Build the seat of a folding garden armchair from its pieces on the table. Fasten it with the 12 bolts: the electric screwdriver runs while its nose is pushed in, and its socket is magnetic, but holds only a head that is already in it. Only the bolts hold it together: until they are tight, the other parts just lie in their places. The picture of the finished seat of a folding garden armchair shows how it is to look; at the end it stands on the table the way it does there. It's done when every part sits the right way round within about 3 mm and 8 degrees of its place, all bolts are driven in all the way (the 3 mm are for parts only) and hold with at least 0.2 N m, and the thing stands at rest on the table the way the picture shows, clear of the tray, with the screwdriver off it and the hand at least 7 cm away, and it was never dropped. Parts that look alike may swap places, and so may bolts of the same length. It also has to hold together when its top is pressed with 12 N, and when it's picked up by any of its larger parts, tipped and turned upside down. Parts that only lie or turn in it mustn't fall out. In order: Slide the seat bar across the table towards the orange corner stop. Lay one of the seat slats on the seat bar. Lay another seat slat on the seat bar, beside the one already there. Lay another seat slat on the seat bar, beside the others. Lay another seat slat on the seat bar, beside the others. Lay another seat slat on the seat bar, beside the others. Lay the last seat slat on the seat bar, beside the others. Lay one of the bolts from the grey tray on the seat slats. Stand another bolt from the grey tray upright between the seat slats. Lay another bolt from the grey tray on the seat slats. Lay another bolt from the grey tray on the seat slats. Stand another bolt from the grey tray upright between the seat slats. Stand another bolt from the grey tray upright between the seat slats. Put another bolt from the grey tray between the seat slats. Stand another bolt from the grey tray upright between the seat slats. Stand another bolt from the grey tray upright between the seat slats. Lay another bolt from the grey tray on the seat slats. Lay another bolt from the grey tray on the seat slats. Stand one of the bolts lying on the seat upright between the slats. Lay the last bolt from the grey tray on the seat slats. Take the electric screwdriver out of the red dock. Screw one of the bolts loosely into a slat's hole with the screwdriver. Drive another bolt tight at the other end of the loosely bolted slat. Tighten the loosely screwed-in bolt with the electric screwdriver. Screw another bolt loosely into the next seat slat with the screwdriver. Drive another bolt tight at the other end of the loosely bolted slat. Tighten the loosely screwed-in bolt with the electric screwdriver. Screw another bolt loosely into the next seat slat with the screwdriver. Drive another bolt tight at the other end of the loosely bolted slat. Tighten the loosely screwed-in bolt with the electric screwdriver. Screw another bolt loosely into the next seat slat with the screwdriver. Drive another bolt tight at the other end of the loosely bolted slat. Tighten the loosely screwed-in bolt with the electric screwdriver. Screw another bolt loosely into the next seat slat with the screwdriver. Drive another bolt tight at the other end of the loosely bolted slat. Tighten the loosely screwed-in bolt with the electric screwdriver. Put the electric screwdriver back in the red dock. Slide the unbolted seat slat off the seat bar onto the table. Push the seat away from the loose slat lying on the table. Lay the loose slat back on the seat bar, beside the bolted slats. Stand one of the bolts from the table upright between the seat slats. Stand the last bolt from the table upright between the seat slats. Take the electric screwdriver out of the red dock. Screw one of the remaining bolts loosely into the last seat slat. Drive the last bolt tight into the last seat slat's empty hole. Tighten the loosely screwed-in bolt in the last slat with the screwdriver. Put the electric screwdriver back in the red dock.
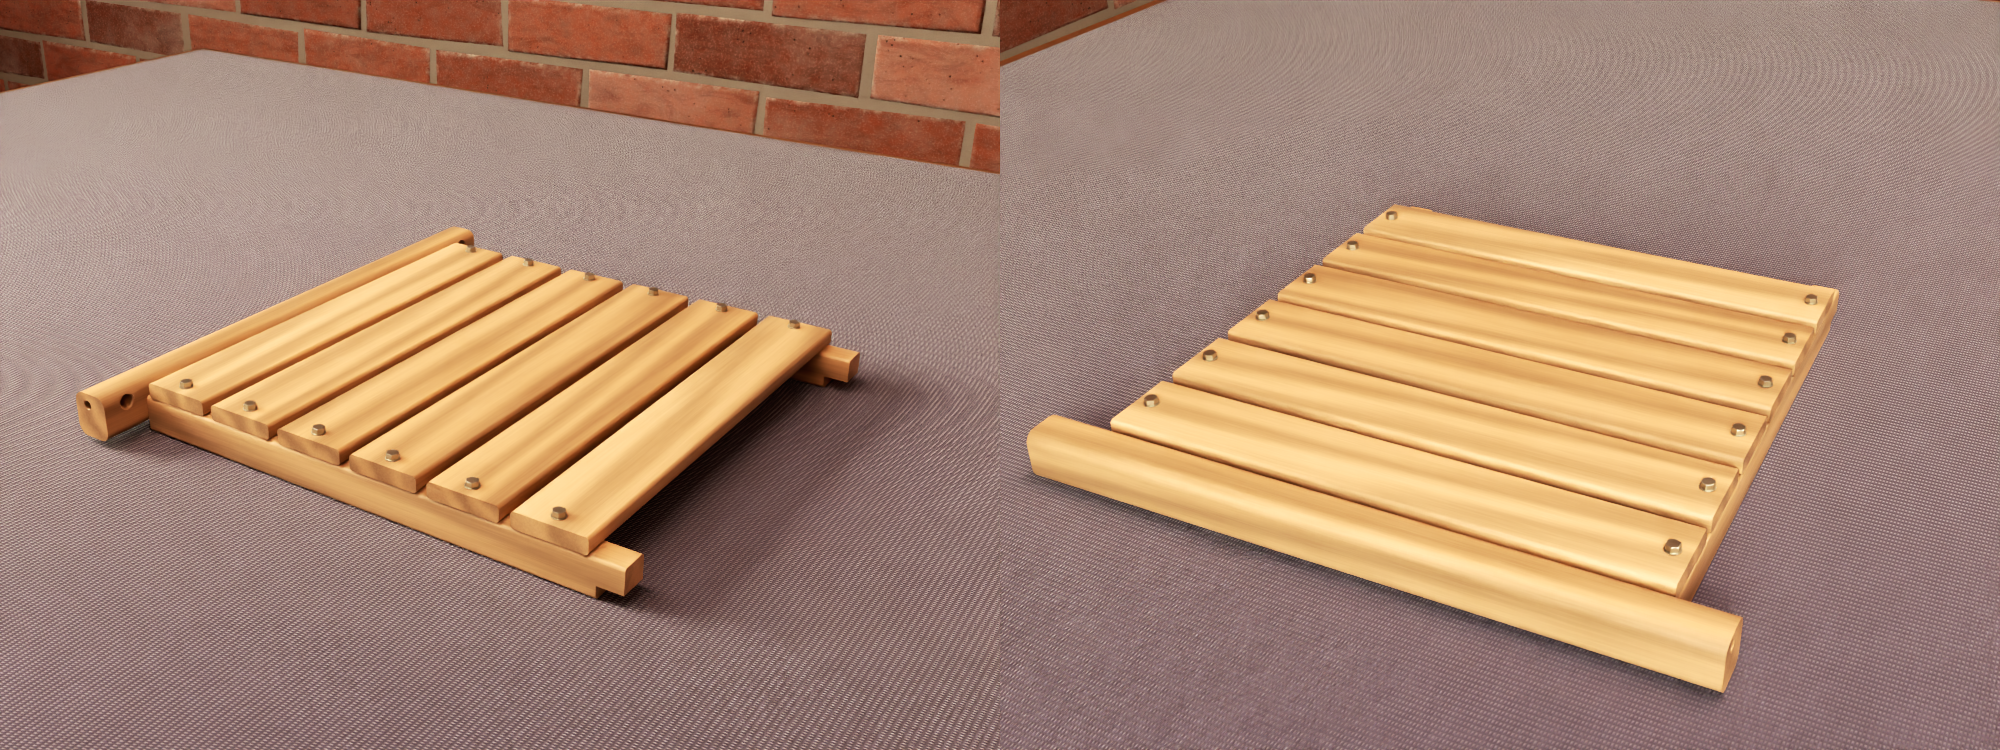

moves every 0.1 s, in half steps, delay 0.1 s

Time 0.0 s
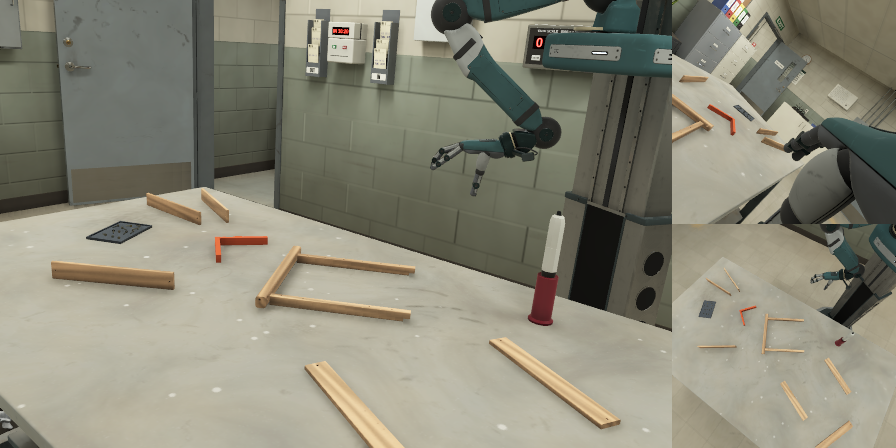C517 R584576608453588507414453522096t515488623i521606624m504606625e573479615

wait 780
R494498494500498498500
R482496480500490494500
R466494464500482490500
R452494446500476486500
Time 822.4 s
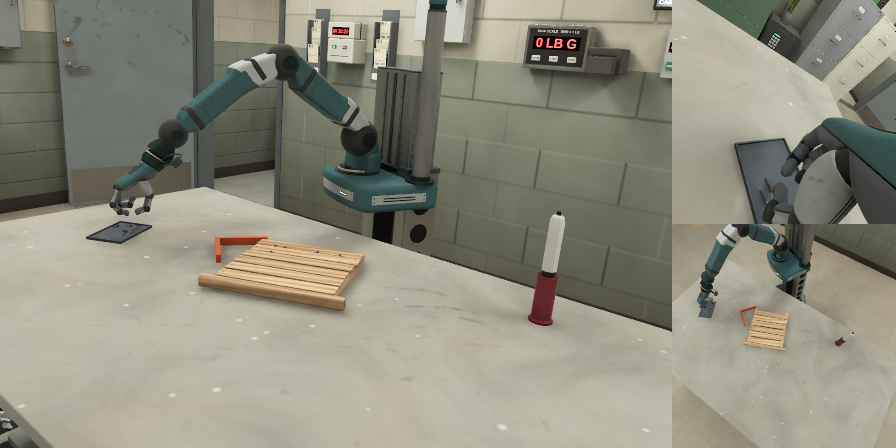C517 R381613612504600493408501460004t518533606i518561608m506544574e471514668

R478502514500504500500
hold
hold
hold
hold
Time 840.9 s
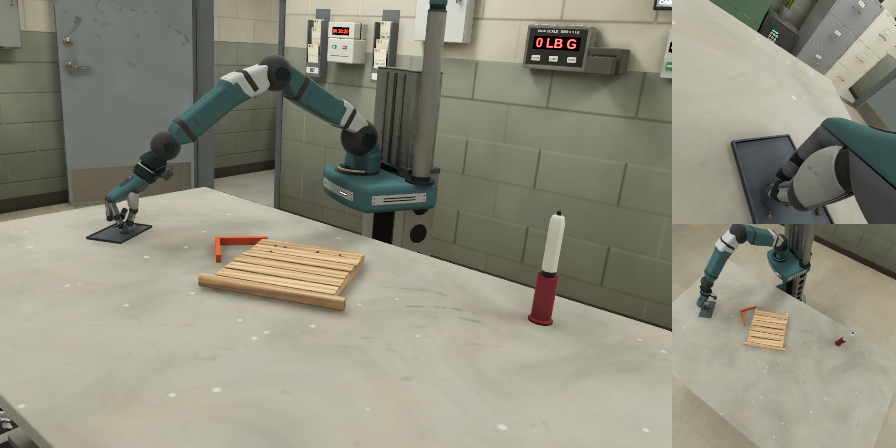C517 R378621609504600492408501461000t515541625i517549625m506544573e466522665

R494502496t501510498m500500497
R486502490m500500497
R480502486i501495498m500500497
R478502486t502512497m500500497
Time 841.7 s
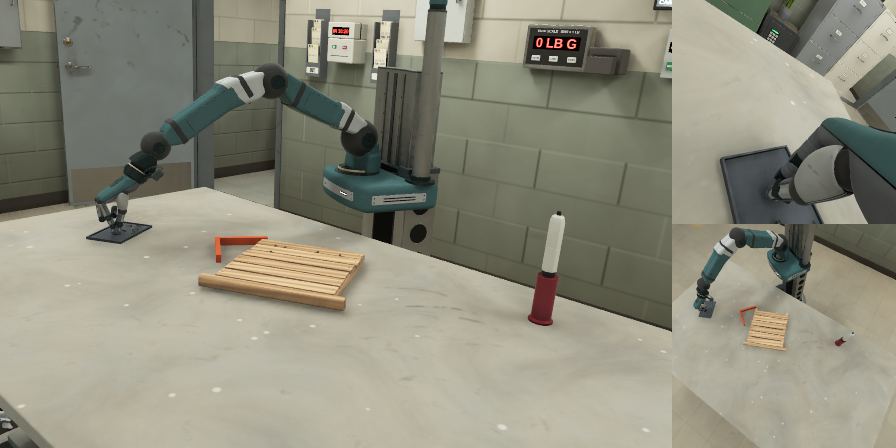C517 R372620606504600492408501461000t514541626i518547624m506544566e463528664

R478502486
R480502488
R486502492500500502500
hold
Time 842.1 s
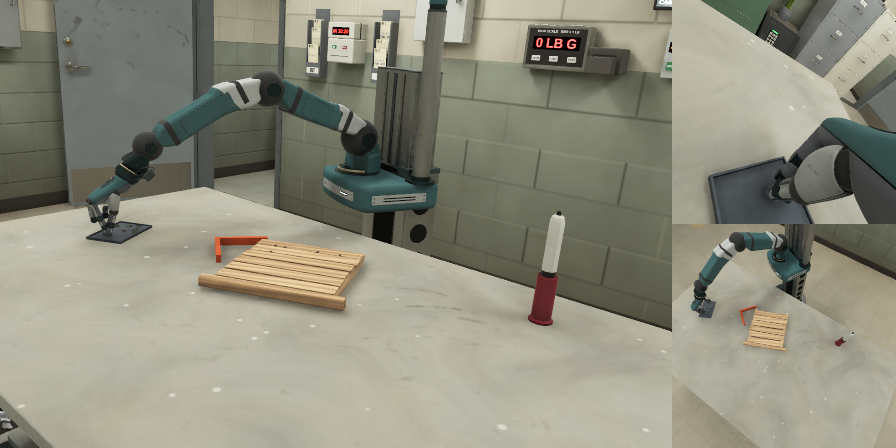C517 R368620603504600492408501460000t514541626i518547624m506545564e461533662

hold
R500502500500500500500
hold
hold
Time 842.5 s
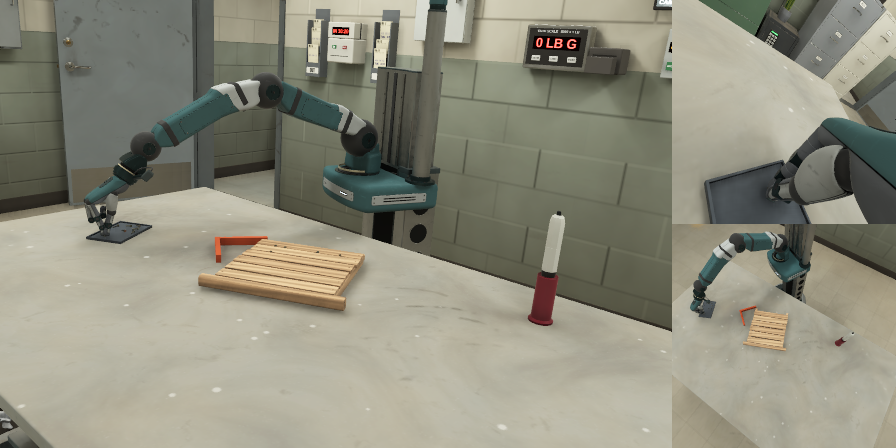C517 R367620602504600492408501460000t514541626i518547624m506545564e461534662

hold
hold
R502492504
R504480506
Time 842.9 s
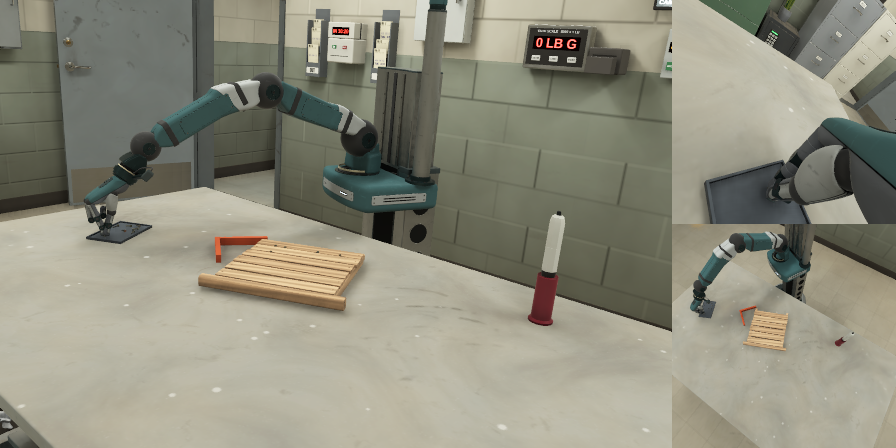C517 R367620602504600492408501460000t514541626i518547624m506545564e461534662

R518476518t502509497i500497499m500499501
R536484534500502500500t502506498i500499500m500499505
R548494546t501497499i498508501m500500506
R548498550500502500500t501498499i499506501m500500506
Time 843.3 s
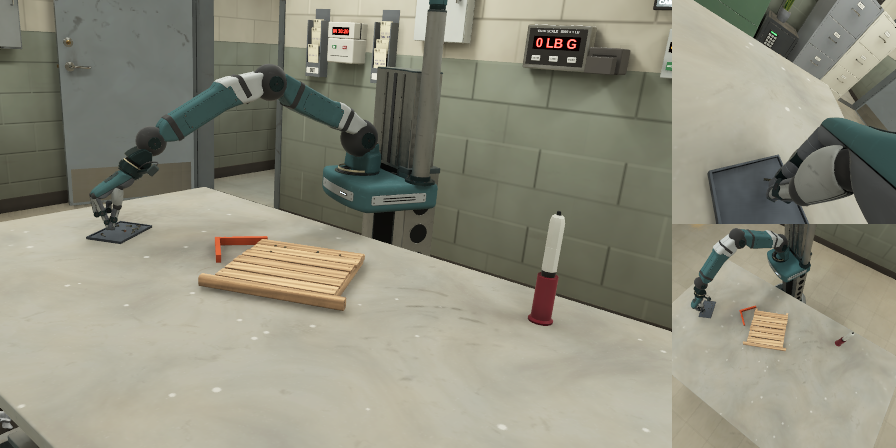C517 R371617606504600492408500461000t514542625i517548625m506544566e463526664

R540500544500502500500t501495499i499508500m500500506
R530500534
R516500518500502498500
R506500508t500498500
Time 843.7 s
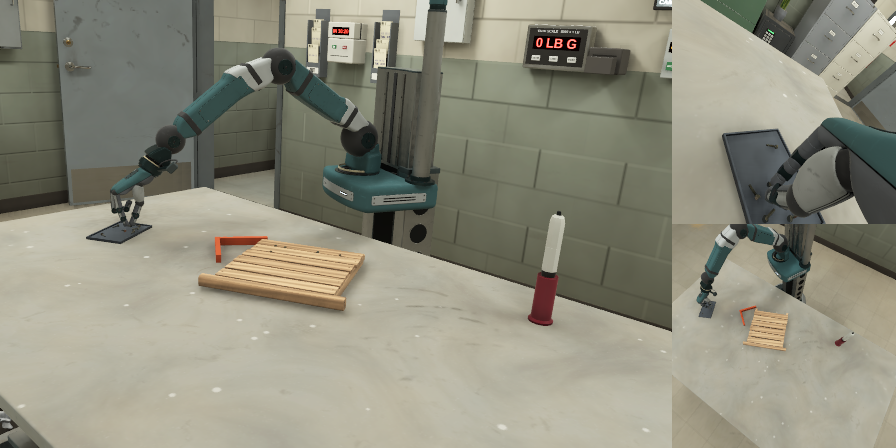C517 R380617616503600492407500462000t515537624i516556625m506544574e469516669

hold
R500500500
hold
hold
hold
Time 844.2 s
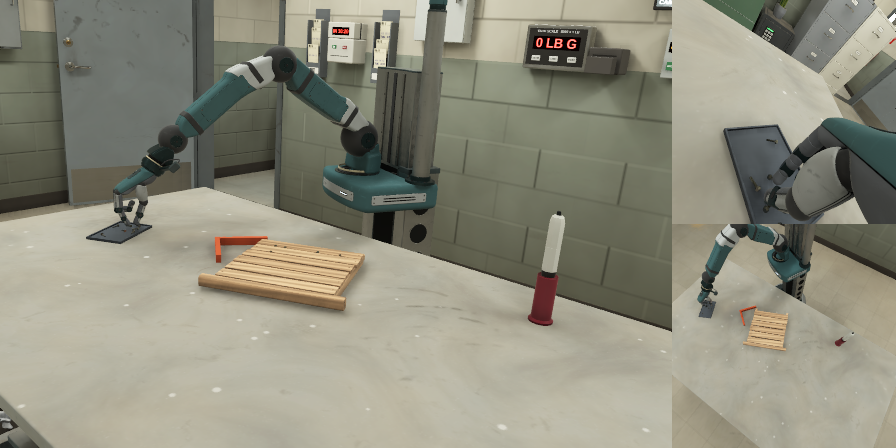C517 R380617616504600492407500463000t515536624i516557625m506544574e469516669

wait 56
R502504490500498500500
R506510472500496500500
R506516468500494500500
R504520482
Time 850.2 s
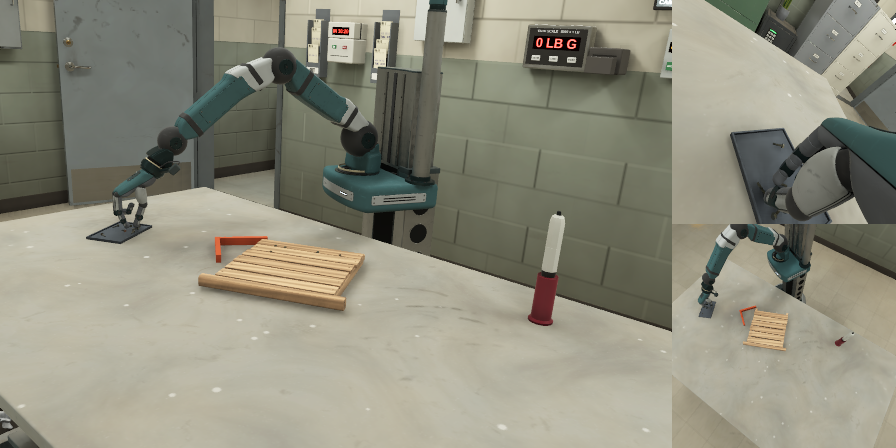C517 R381618612504600492408500461000t515536624i516557625m506544574e468517668

R500518496
hold
hold
Rt500505500i500497500
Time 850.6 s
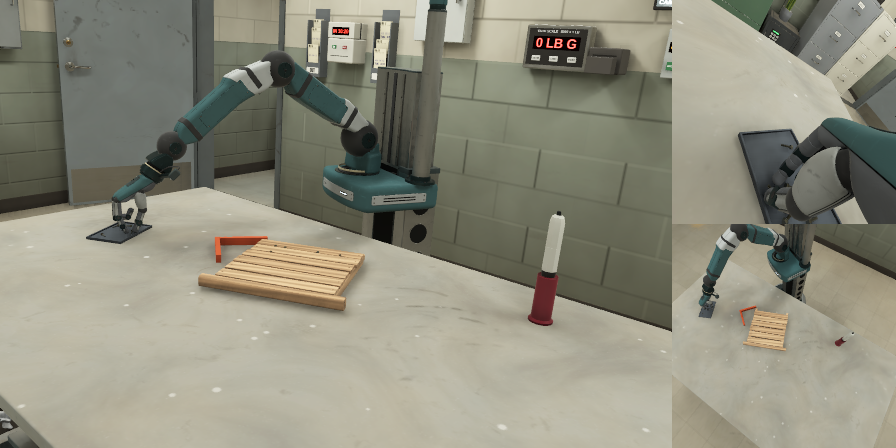C517 R381621611504600492408500460000t515536624i516557625m506544574e467519666

hold
R500504498
R492502494t500505500i500496500
R484502490
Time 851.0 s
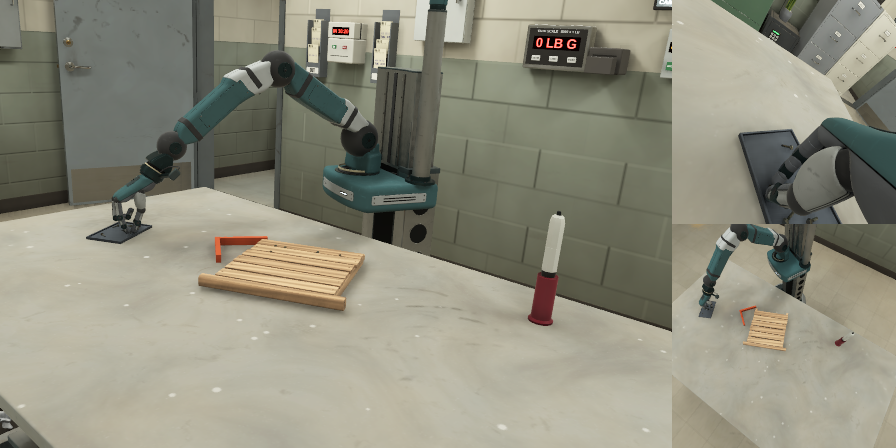C517 R381621611504600492408500460000t515540624i516554625m506544574e467519666

R480502486t500502500
R480502484t501505499i501497499m500500499
R480502484t501507498i501494498m500500497
R482502484
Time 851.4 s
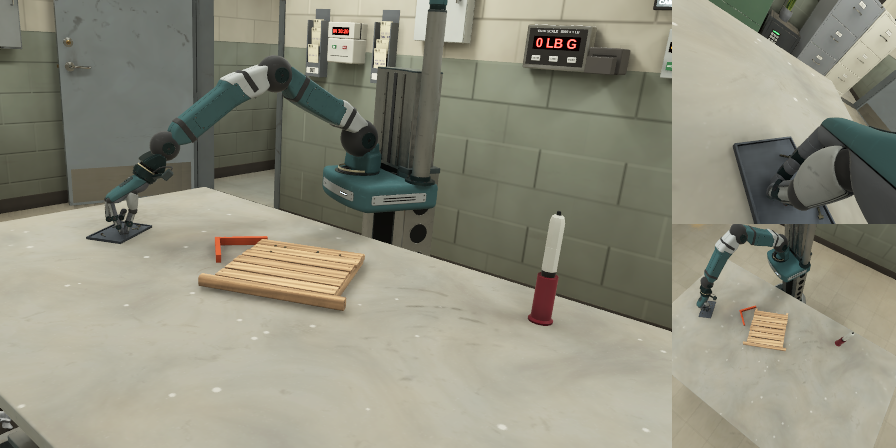C517 R377621608504600492408501460000t515543625i517552625m506544574e466522665

Rm500500497
R496502496t501506498m500500497
Rm500500497
Rm500500497
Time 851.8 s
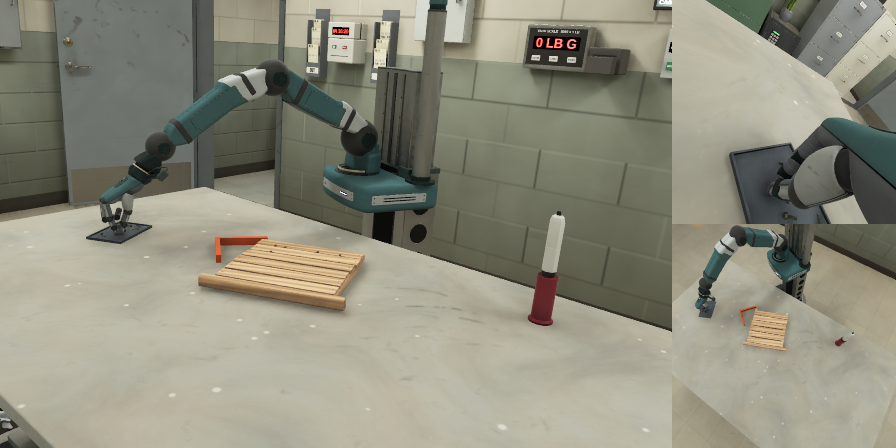C517 R375621606504600492408501460000t515544624i517551625m506544569e464525664

Rm500500497
Rm500500497
Rm500500497
hold
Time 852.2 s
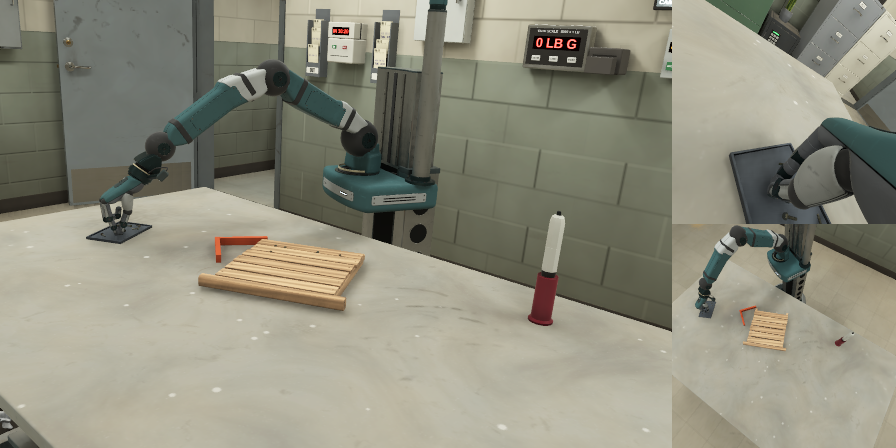C517 R375621606504600492408500460000t515544624i517551625m506544566e464525664

R500494502
R502482506502498500500
R510476518502498502500
R520484536504496502500
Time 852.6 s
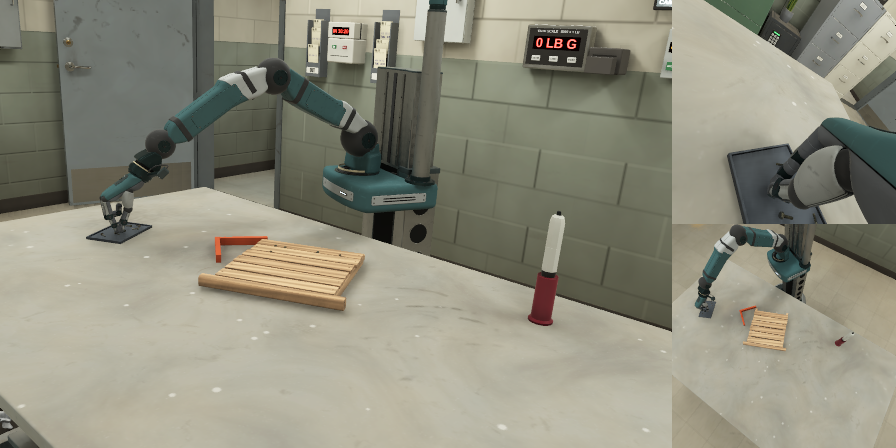C517 R376618608504600493409500459000t515544624i517551625m506544565e466522665

R526494548506494504500
R528500552508494504500
R526502548508494502500
R522508540506494502500
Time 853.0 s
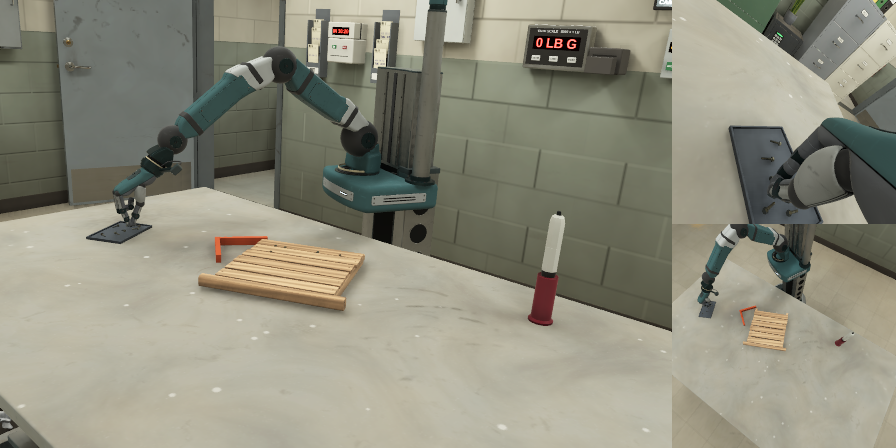C517 R381617617501600497410500456000t515544624i517551625m506544565e468516668

R516514528504496500500
R508516514502498500500
R502512502
R500508492
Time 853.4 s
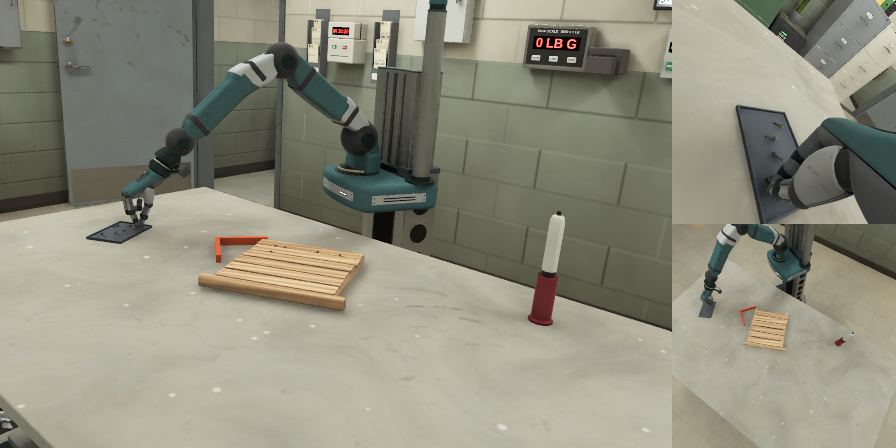C517 R384620621500600500411500454000t515544624i517551625m506544565e470514670

R500502488500498500500
R500502486
R500498488500498500500
R502490490
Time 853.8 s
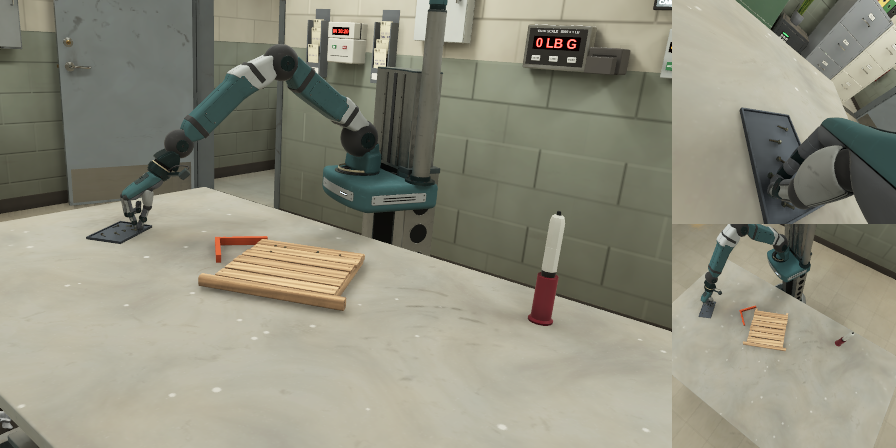C517 R384621619500600500412500453000t515544624i517551625m506544565e469515669

R498484498
R488482514500502500500
R478488530500506500500
R472496540500508500500
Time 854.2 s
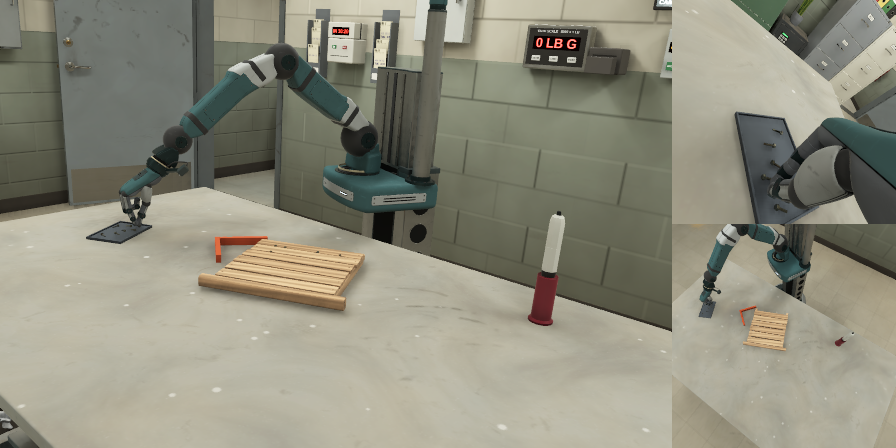C517 R382618620500600500411500454000t515544624i517551625m506544565e470514670

R476506538500508500500
R486516522
R494518506
R496514496
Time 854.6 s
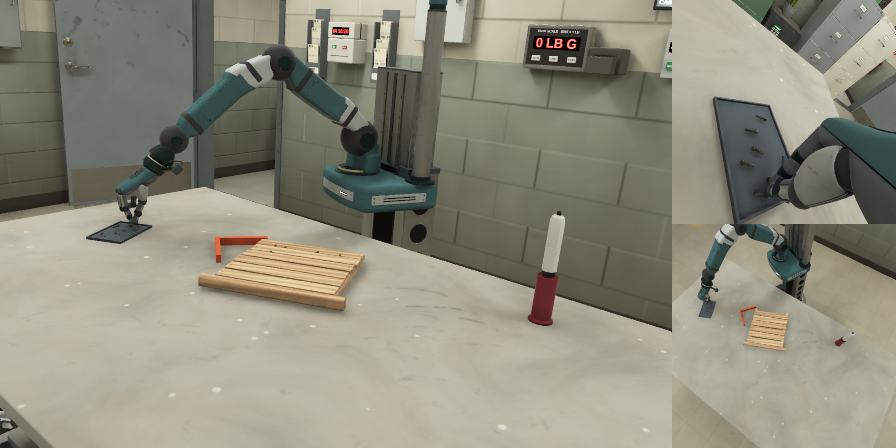C517 R378619626500600500409500458000t515544624i517551625m506544565e468515672

R496506490500498500500
R496500488
R494492488
R490478494
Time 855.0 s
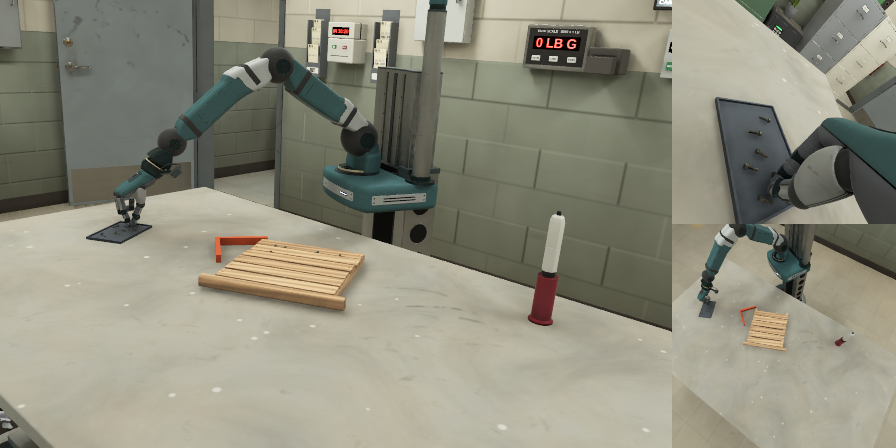C517 R378621624500600500410500457000t515544624i517551625m506544565e467517671

R478474500
R458486506500504500500
R448500508
R456510506500504500500
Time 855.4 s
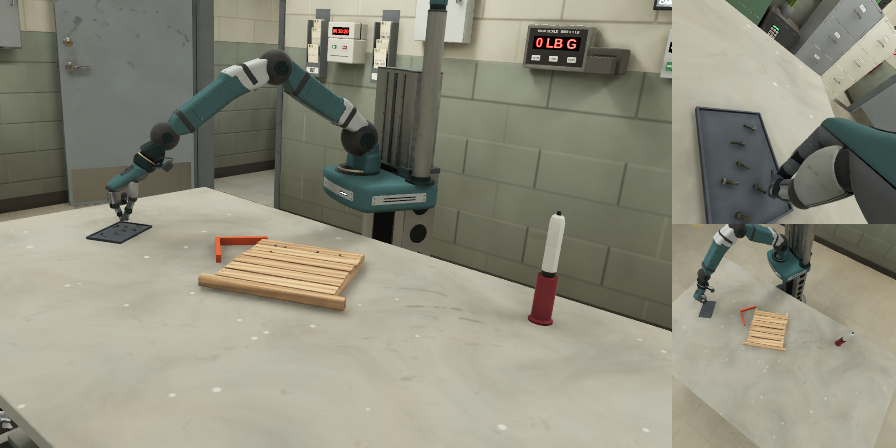C517 R370617624501600500409501458000t515544624i517551625m506544565e464520672

R472514504
R490514500
R502512498
R510508496
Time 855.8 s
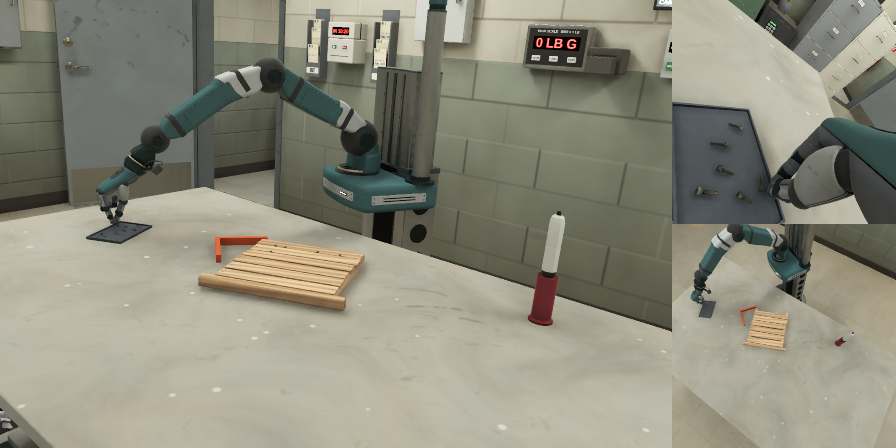C517 R367620624501600500409500459000t515544624i517551625m506544565e462524671

R512504496500498500500
R514502494
R514500492500498500500
R510500490500498500500
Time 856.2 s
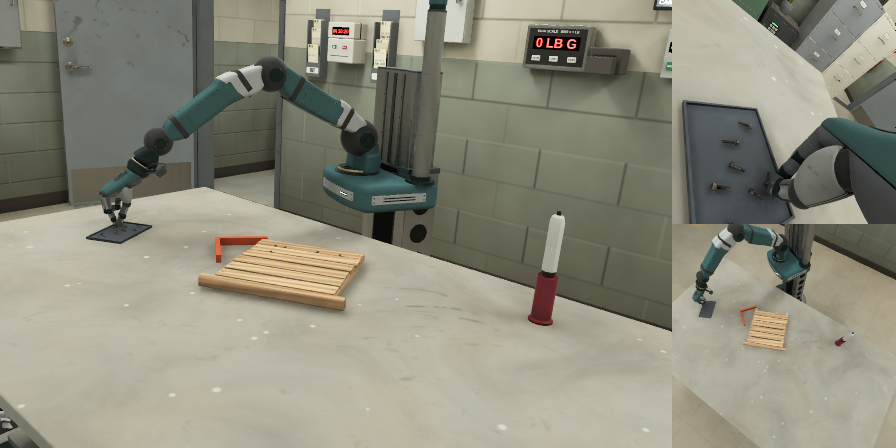C517 R369620623500600500409500458000t515544624i517551625m506544565e463523671

R508500490500498500500
R508502488500498500500
R508500488500498500500
R506500486500498500500
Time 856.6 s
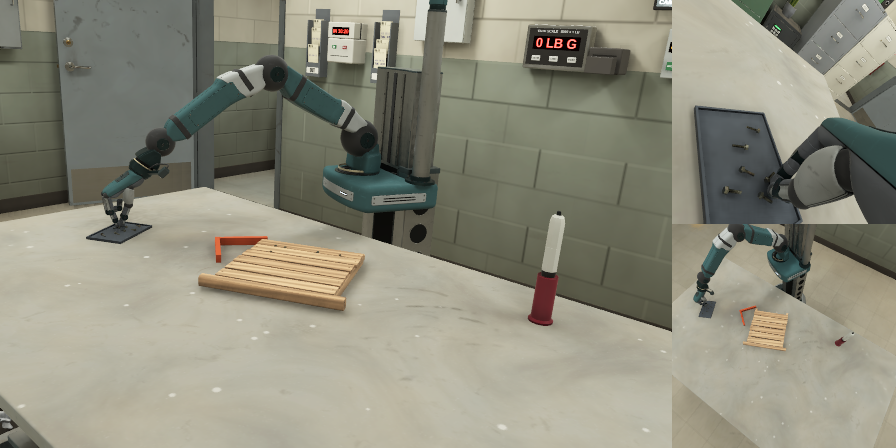C517 R371621621500600500410500457000t515544624i517551625m506544565e463522670

R504500486500498500500
R502500486500498500500
R500492488500498500500
R500482492
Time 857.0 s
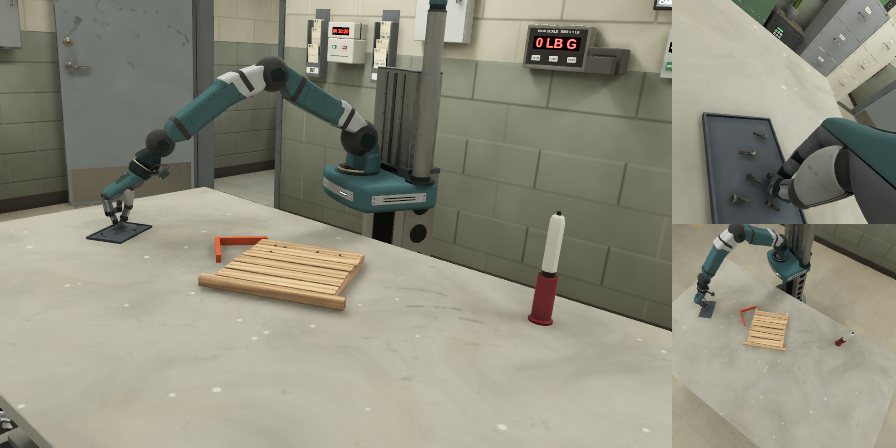C517 R372621619500600500410500456000t515544624i517551625m506544565e463523669

R502478496
R502486498
hold
hold
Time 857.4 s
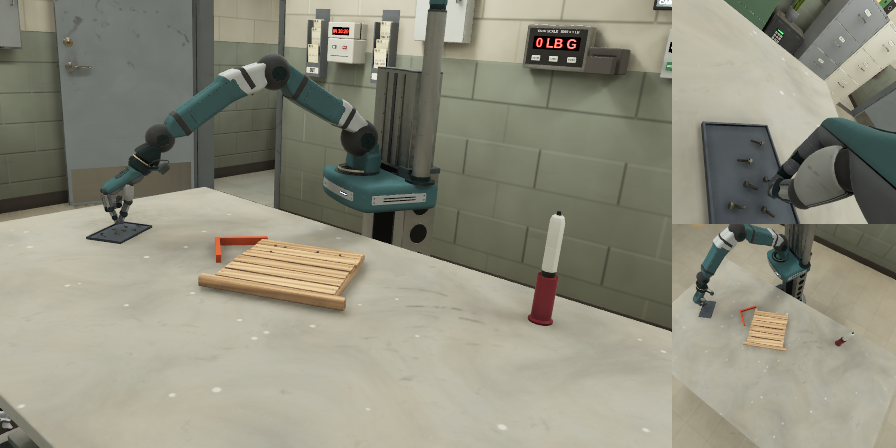C517 R372617618500600500411500455000t515544624i517551625m506544565e464521669

hold
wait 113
R498500492502496502500
R498500478506488504500
R498500468508482504500
